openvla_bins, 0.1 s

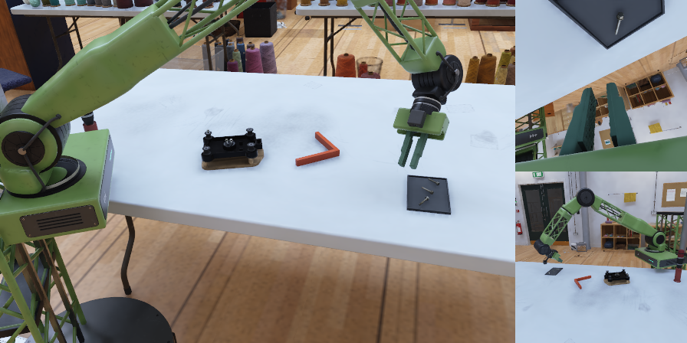R 344 -8 1058, -35 93 -15, 78 20 -60, 16. Base. Camera 653, -7 -85 -52

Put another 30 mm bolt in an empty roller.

137 138 129 132 136 136 40 128 128 128
